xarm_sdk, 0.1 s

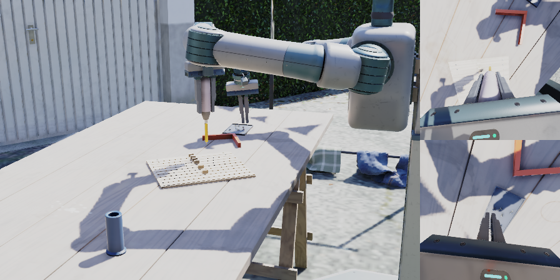R 595 -374 45, -4 -15 -99, 95 29 -8, 5. L 614 26 184, 0 -1 -100, -77 -64 1, 35. Base. Camera -41 1696 618, 34 -89 -29, -94 -35 -2
right.set_servo_cartesian([594.6, -373.6, 45.2, -175.2, 7.3, 107.5])
right.set_gripper_position(35)
left.set_servo_cartesian([614.1, 26.1, 183.6, 179.6, -0.3, -50.2])
left.set_gripper_position(234)
base.move(0.0, 0.0, 0.0)

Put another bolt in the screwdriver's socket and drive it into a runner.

right.set_servo_cartesian([609.0, -402.2, 36.4, -179.4, 17.6, 103.6])
right.set_gripper_position(51)
left.set_servo_cartesian([655.2, 77.9, 177.6, 180.1, -0.1, -45.7])
left.set_gripper_position(0)
